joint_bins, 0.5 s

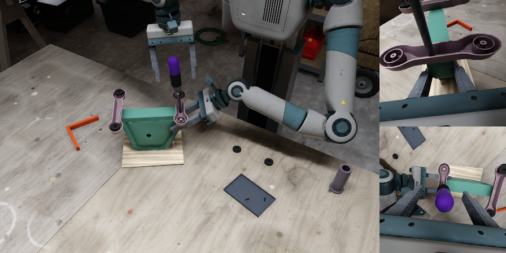R joints 97 34 -85 114 -81 89 -134, 540 -98 333, 3 12 -99, 57 -82 -8, 100. L joints 40 24 -72 120 -163 55 34, 540 -111 119, 50 -67 -54, -80 -60 0, 47. Torso joints 746. Base. Camera 1266 409 976, -61 -38 -70, -53 85 0

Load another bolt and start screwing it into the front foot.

128 128 128 128 128 128 128 199 130 127 127 127 131 131 128 131 128 128 128 128
